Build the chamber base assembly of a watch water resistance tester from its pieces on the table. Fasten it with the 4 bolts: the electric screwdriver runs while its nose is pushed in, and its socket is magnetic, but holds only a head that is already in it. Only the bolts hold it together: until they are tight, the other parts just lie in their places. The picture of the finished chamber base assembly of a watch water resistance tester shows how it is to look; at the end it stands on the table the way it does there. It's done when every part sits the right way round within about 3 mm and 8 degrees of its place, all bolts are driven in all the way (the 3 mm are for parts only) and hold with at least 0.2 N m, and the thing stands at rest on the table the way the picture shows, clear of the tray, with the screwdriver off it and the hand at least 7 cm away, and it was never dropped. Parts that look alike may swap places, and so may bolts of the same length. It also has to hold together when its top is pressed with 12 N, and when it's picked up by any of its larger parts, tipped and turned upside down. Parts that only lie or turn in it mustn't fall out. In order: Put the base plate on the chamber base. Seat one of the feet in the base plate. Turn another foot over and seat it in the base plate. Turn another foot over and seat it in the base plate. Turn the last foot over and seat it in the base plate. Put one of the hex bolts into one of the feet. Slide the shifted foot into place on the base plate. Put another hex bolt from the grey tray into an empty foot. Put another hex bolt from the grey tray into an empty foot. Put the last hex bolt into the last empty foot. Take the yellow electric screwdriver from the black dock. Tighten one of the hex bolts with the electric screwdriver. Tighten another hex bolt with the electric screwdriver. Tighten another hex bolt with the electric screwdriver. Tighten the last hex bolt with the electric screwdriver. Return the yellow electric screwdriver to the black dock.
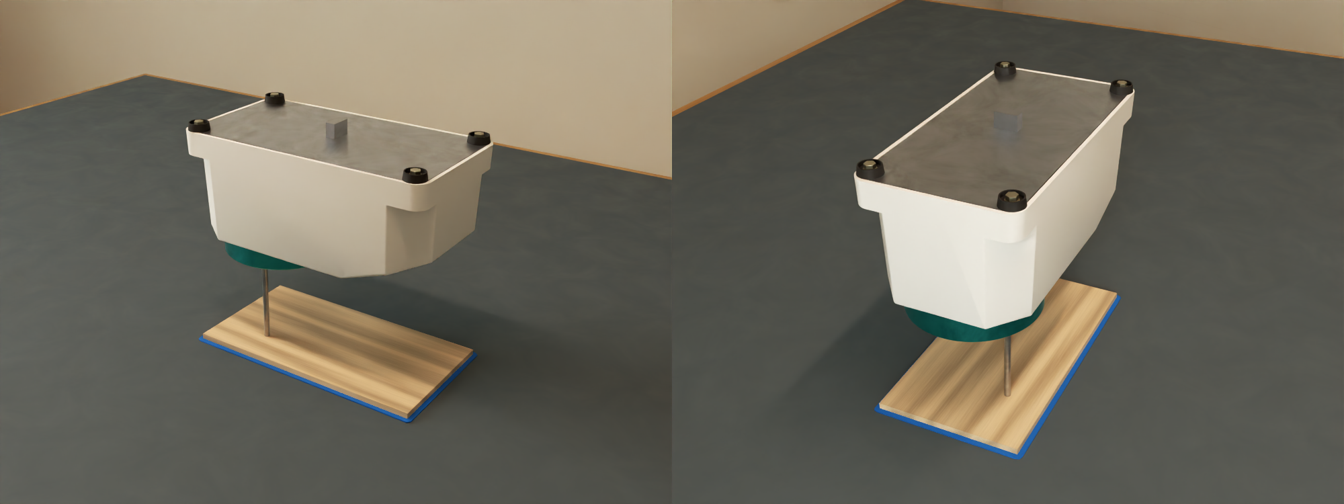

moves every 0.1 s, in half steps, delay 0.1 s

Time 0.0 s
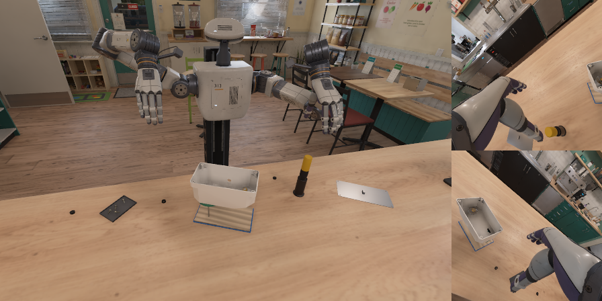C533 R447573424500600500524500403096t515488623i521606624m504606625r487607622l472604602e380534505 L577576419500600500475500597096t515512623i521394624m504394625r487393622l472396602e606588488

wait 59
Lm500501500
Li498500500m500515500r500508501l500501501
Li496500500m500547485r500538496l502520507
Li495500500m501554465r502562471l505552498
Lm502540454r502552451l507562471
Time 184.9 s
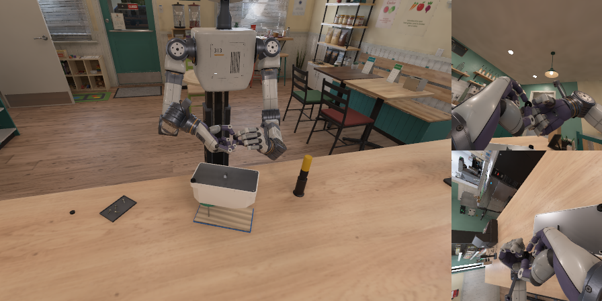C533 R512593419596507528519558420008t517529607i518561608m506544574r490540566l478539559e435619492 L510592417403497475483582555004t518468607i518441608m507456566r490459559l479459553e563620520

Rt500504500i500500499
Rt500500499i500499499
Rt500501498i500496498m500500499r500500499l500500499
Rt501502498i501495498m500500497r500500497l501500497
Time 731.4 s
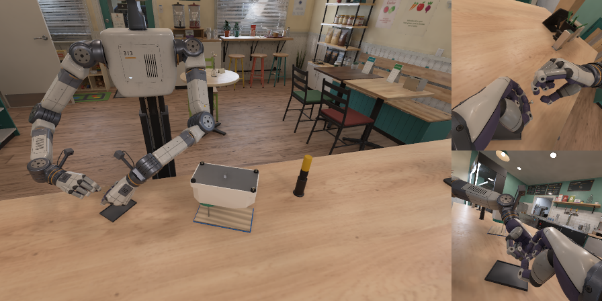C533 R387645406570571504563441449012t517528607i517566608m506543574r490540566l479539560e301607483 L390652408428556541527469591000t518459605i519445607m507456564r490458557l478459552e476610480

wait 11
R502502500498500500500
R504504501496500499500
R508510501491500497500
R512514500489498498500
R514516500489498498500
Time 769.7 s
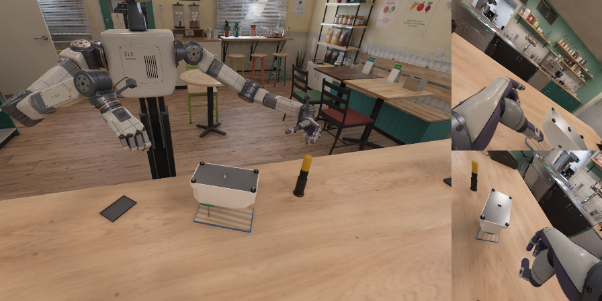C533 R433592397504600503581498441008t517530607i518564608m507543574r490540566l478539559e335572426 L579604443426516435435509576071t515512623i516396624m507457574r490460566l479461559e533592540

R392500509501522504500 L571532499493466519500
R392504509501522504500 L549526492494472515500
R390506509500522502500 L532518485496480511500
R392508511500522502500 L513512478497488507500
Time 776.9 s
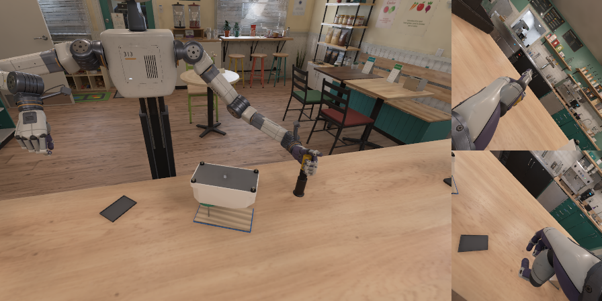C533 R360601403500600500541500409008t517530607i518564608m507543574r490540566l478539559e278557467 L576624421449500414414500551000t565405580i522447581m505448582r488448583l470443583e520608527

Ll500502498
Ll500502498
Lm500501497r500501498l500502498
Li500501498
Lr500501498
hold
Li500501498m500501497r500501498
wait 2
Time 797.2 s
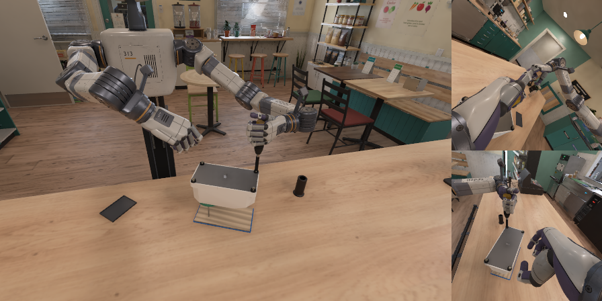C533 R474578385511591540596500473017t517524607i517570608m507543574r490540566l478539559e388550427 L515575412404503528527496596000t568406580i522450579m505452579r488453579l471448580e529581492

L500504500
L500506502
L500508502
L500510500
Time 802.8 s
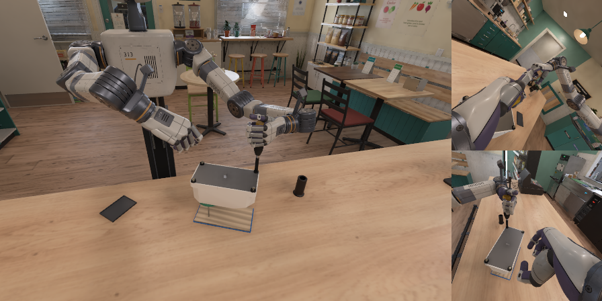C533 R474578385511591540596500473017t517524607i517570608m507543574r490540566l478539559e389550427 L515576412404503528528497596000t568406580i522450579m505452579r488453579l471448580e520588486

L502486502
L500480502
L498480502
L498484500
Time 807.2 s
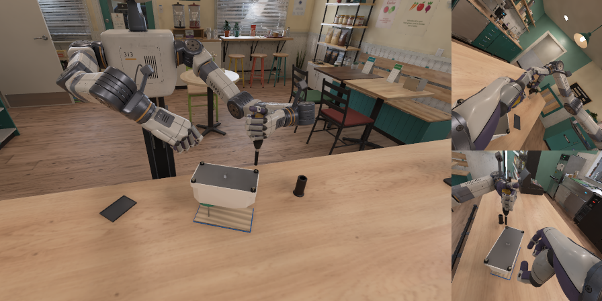C533 R474579385511591540596500473017t517524607i517570608m507543574r490540566l478539559e389550427 L513569412403502524524496597000t567406580i522450579m505453579r488454578l471449579e520589487

L434476504500468500500
L418478505500460500500
L408482504500456498500
L399492504498454498500
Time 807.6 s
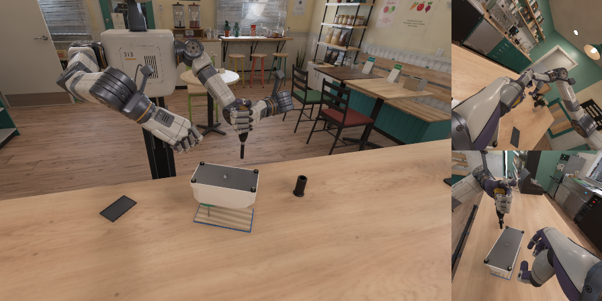C533 R474579385511591540596500473017t517524607i517570608m507543574r490540566l478539559e389550427 L499565411400503499499495600000t567406580i522450579m505453579r488454578l471449579e515603497

L399502504498454500500
L404512505498456500500
L414518507498460500500
L428524507498468500500
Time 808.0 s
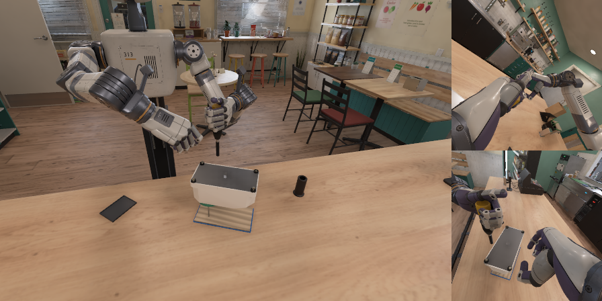C533 R474578385511591540596500473017t517524607i517570608m507543574r490540566l478539559e389550427 L479566410406503467467496594000t567405580i522450579m505453579r488454578l471449579e504617510

L446526504500476500500
L466524501500484500500
L482518499500490498500
L492512499
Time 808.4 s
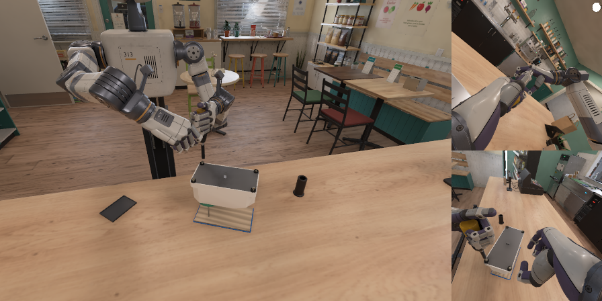C533 R474578385511591540596500473017t517524607i517570608m507543574r490540566l478539559e389550427 L469571411412502452452497588000t567405580i522450579m505453579r488454578l471449579e491624518

L496506501
hold
hold
hold
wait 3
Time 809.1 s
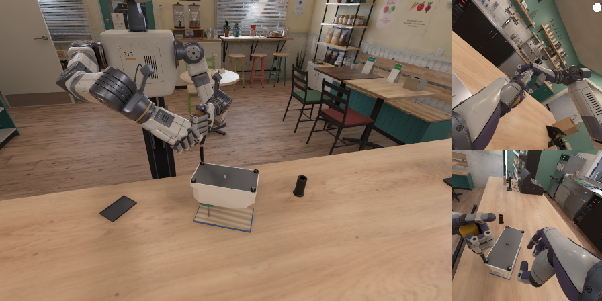C533 R474579385511591540596500473017t517524607i517570608m507543574r490540566l478539559e389550427 L468573410413502451451497587000t567405580i522450579m505453579r488454578l471449579e489625519

L500500502502500500500
hold
hold
L500498500
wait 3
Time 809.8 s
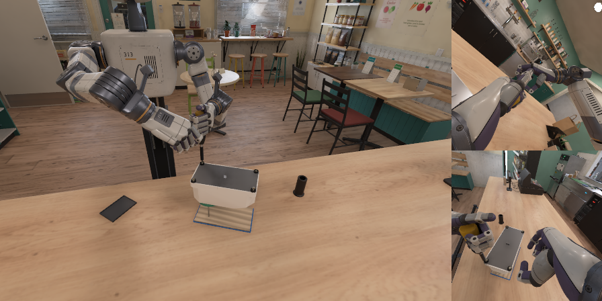C533 R474579385511591540596500473017t517524607i517570608m507543574r490540566l478539559e389550427 L468573411413502451451496587000t567405580i522450579m505453579r488454578l471449579e490625519

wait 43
L500500500498500498500
L502500502494500501500
L504500501494500501500
hold
hold
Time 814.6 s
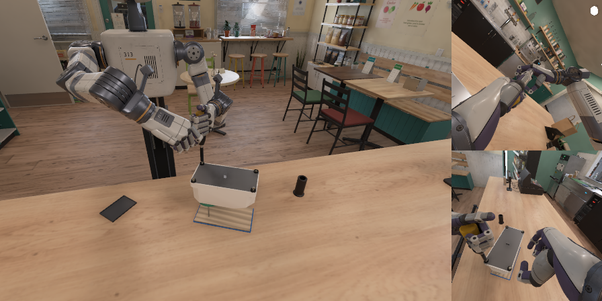C533 R474579385511591540596500473017t517524607i517570608m507543574r490540566l478539559e389550427 L469573411413500451451499587000t567405580i522450579m505453579r488454578l471449579e489625520

hold
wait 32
L498498502
L498498502500500500500
L498502502
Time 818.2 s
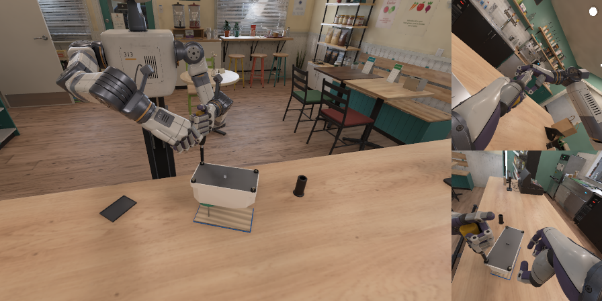C533 R474579385511591540596500473017t517524607i517570608m507543574r490540566l478539559e389550427 L469573411413500451451499587000t567405580i522450579m505453579r488454578l471449579e489625520

hold
L498502500
L500504500e492502499
L500504500
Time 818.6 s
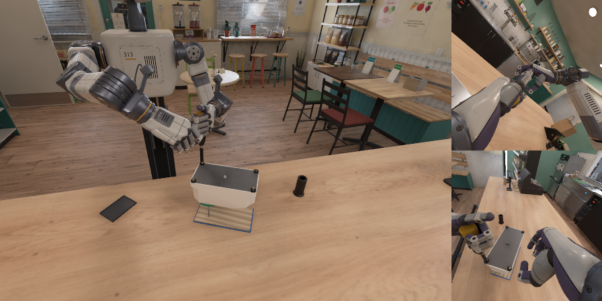C533 R474578385511591540596500473017t517524607i517570608m507543574r490540566l478539559e389550427 L469573411413499451451499587000t567405580i522450579m505453579r488454578l471449579e488626520

L502504498
L505504493502500502500
L513506490505500505500
L518504487508500511500i500501497
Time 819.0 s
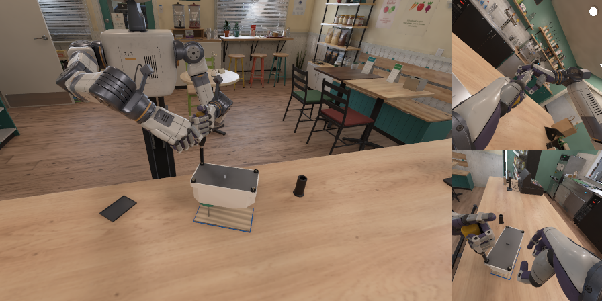C533 R474578385511591540596500473017t517524607i517570608m507543574r490540566l478539559e389550427 L469573410413499451451498587000t567405580i522450579m505453579r488454578l471449579e488625520

L522504484510500513500
L524504482512500514500
L525506482512500514500
L526506484511500517500
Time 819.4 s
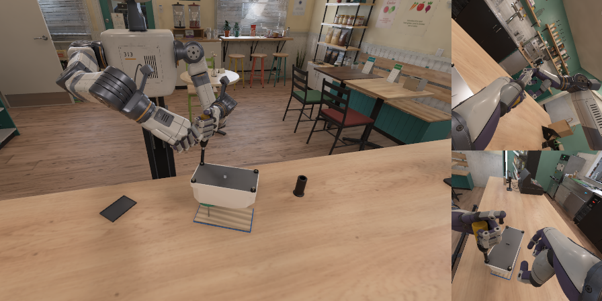C533 R474578385511591540596500473017t517524607i517570608m507543574r490540566l478539559e389550427 L473573407413495451452488587000t567405580i522451579m505453579r488454578l471449579e489624517

L525506490506500515500
L520504501500498514500
L518502509496498511500
L509502517491498506500
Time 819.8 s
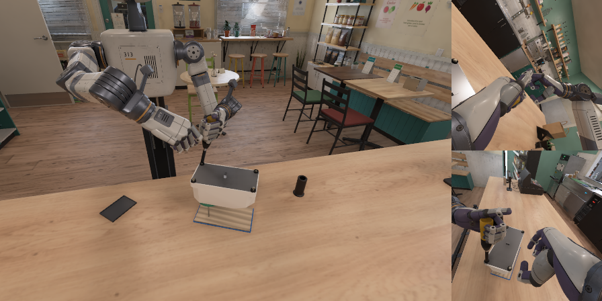C533 R474579385511591540596500473017t517524607i517570608m507543574r490540566l478539559e389550427 L478573406414486451454481586000t567405580i522451579m505453579r488454578l471449579e489624516

L499500520488498500500
L488500516491498495500
L479502509494500489500
L470504505498500484500
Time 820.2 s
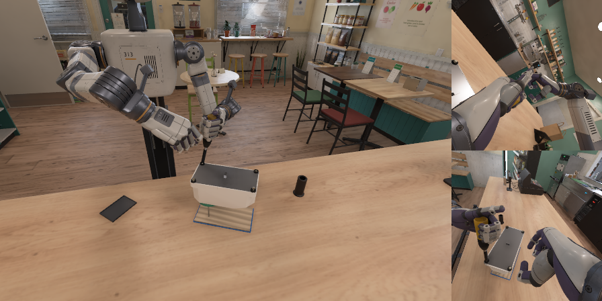C533 R474578385511591540596500473017t517524607i517570608m507543574r490540566l478539559e389550427 L476573410414487451452489587000t567405580i522451579m505453579r488454578l471449579e487626519

L468504505499500484500m500500497
L468504505498500484500
L472506504498500484500
L476506504498500488500
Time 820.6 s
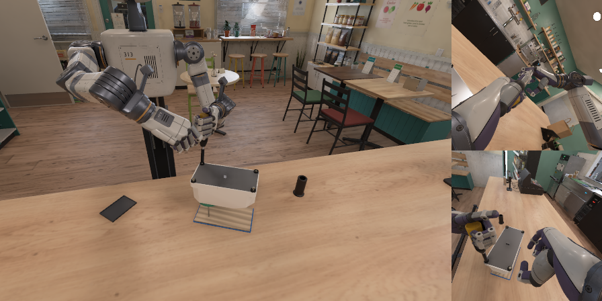C533 R474578385511591540596500473017t517524607i517570608m507543574r490540566l478539559e389550427 L470573410413497451451496587000t567405580i522451579m505453579r488454578l471449579e487626520

L483504505499500492500l500501499
L492504503499500496500
L498502500
hold
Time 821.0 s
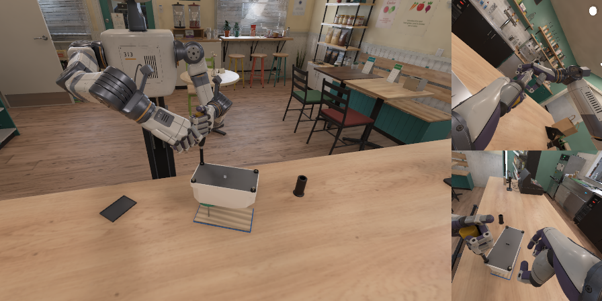C533 R474578385511591540596500473017t517524607i517570608m507543574r490540566l478539559e389550427 L468574411413500451451499587000t567405580i522451579m505453579r488454578l471450579e487626521

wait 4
L500504500
L500506498
L498508498
L498508498
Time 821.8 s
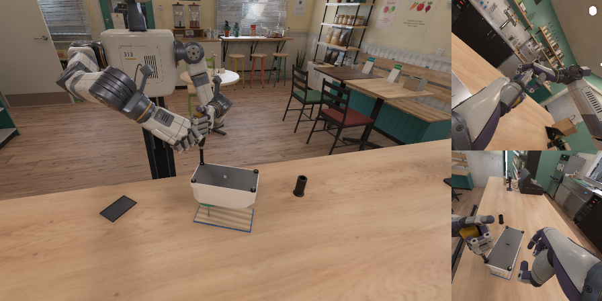C533 R474578385511591540596500473017t517524607i517570608m507543574r490540566l478539559e389550427 L468574411413500451451499587000t567405580i522451579m505453579r488454578l471450579e487626521

L498510498
L498508498500500502500
L500508498
L500508498
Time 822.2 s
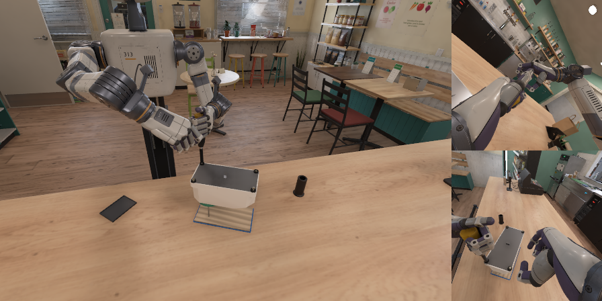C533 R474578385511591540596500473017t517524607i517570608m507543574r490540566l478539559e389550427 L468575411413501451451500587000t567405580i522451579m505453579r488454578l471450579e487626521

hold
L500508498
hold
L500510498
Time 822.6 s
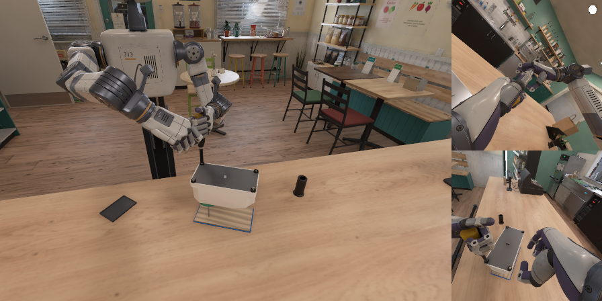C533 R474578385511591540596500473017t517524607i517570608m507543574r490540566l478539559e389550427 L467575411413501451451500587000t567405580i522451579m505453579r488454578l471450579e487626521

hold
hold
hold
L502508498
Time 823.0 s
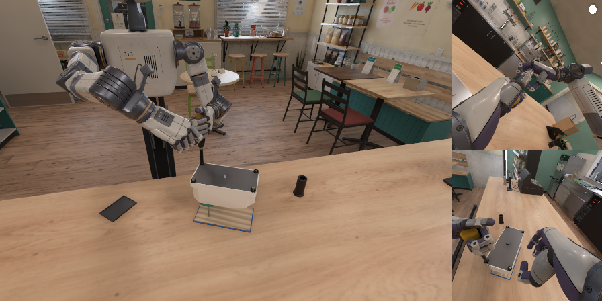C533 R474578385511591540596500473017t517524607i517570608m507543574r490540566l478539559e389550427 L467575411413501451451500587000t567405580i522451579m505453579r488454578l471450579e487626521

hold
hold
L500510498
hold
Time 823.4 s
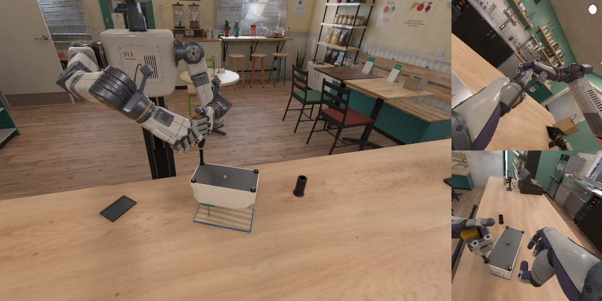C533 R474578385511591540596500473017t517524607i517570608m507543574r490540566l478539559e389550427 L467575411413501451451500587000t567405580i522451579m505453579r488454578l471450579e487626521

hold
hold
hold
hold
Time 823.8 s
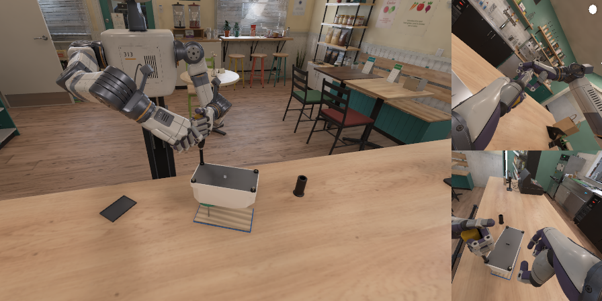C533 R474578385511591540596500473017t517524607i517570608m507543574r490540566l478539559e389550427 L467576411413501451451500587000t567405580i522451579m505453579r488454578l471450579e487626521

hold
L502510498
hold
hold
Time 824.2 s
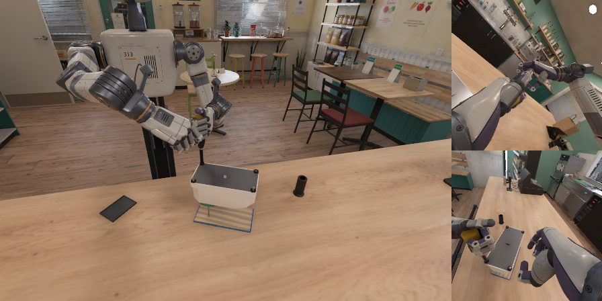C533 R474578385511591540596500473017t517524607i517570608m507543574r490540566l478539559e389550427 L468576411413501451451500587000t567405580i522451579m505453579r488454578l471450579e487626521

hold
hold
hold
L500508500
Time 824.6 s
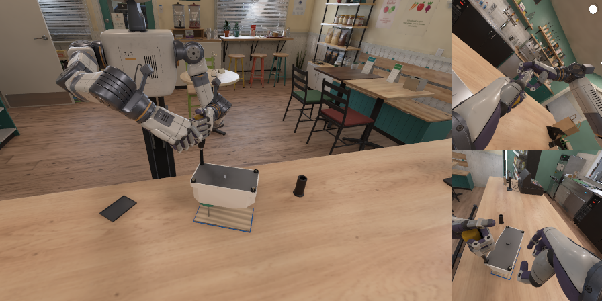C533 R474578385511591540596500473017t517524607i517570608m507543574r490540566l478539559e389550427 L468576411413501451451500587000t567405580i522451579m505453579r488454578l471450579e487626521

hold
L500510498
hold
L500508498
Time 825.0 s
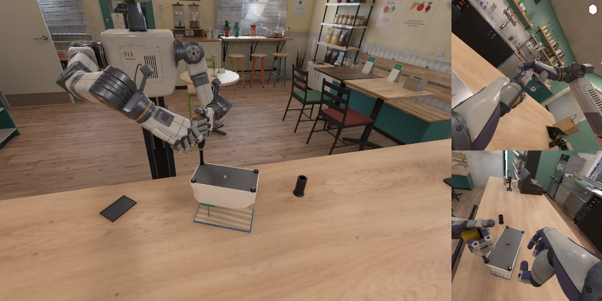C533 R474578385511591540596500473017t517524607i517570608m507543574r490540566l478539559e389550427 L467576411413501451451500587000t567405580i522451579m505453579r488454578l471450579e487626522

hold
hold
hold
hold
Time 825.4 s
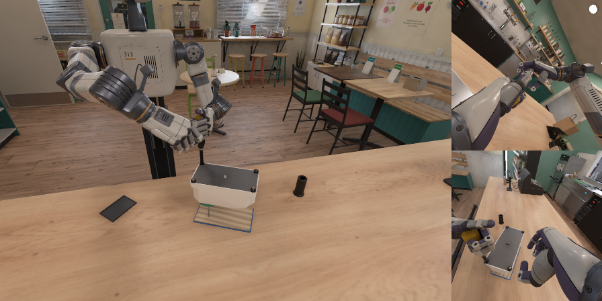C533 R474578385511591540596500473017t517524607i517570608m507543574r490540566l478539559e389550427 L468576411413502451451500587000t567406580i522451579m505452579r488454578l471450579e487626522

Lm500501496r500501497
L500508500
hold
hold
hold
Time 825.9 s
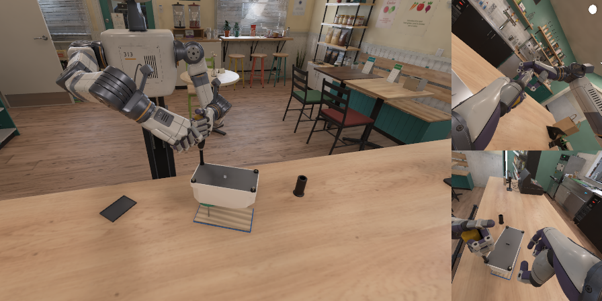C533 R474578385511591540596500473017t517524607i517570608m507543574r490540566l478539559e389550427 L467576411413501451451500587000t567406580i522451579m505453578r488455578l471450579e487626522

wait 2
Le588470535
hold
Ll500501499
L502504500
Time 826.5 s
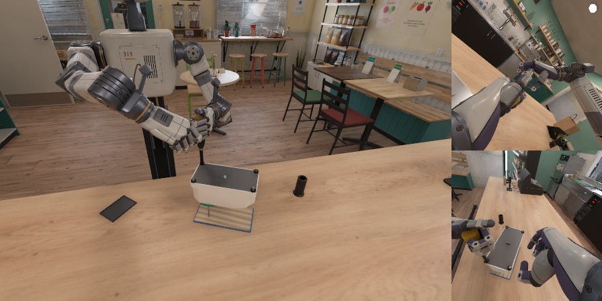C533 R473578385511591540596500473017t517524607i517570608m507543574r490540566l478539559e388550427 L467576411413502452452500587000t567406580i522451579m505453578r488455578l471450579e499622525

L500500498
L500498498
L502496500
L504494501
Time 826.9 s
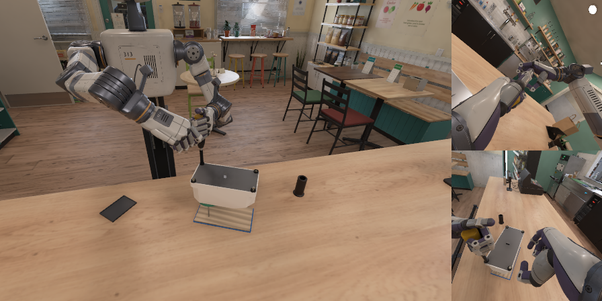C533 R473578385511591540596500473017t517524607i517570608m507543574r490540566l478539559e388550427 L468576411413501452452500587000t567406580i522451579m505453578r488455578l471450579e499622525

L502490502
L500484500
L498478502
L500480502
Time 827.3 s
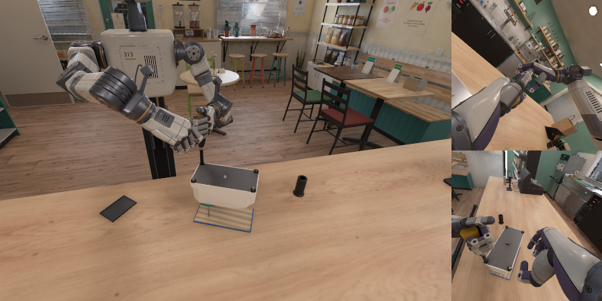C533 R474579385511591540596500473017t517524607i517570608m507543574r490540566l478539559e389550427 L468573411413499452452499587000t567405580i522451579m505453578r488455578l471451579e499622524

L500484500
L500488500
L500492500
hold
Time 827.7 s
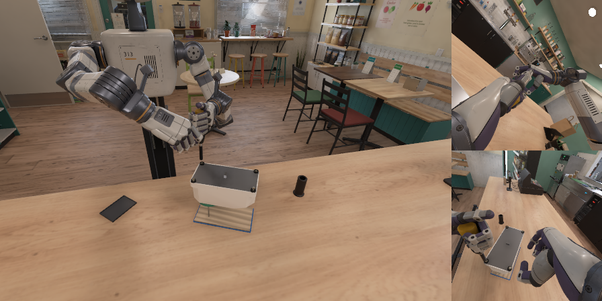C533 R474578385511591540596500473017t517524607i517570608m507543574r490540566l478539559e389550427 L468571411413499451451499587000t567405580i522451579m505453578r488455578l471451579e499621522

hold
hold
hold
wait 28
R500498500500502500500
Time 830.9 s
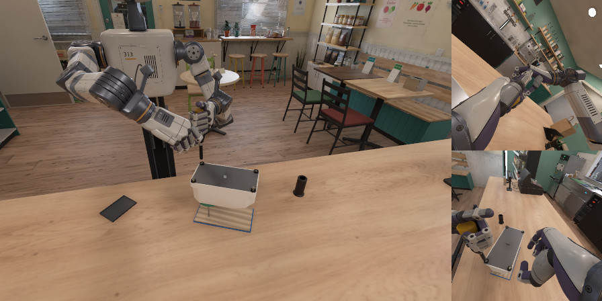C533 R474579385511591540596500473017t517524607i517570608m507543574r490540566l478539559e389550427 L468570411413499451451499587000t567405580i522451579m505453578r488455578l471451579e499621522

R496488503498508502500
R489478510497514505500e452504481
R483464519493524507500
R474454530489534510500e417486475
